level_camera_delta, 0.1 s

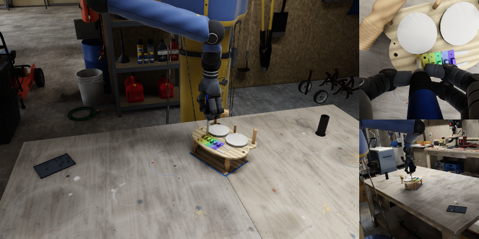R 121 607 1085, -1 100 -5, 44 -5 -90, 14, tips 0 -20 158, 15 16 160, -15 17 160. Base. Camera 793, 0 50 87, 100 0 0

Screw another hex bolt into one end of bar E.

R499503500500500501486t500516490i500484490m500488495 B500500500
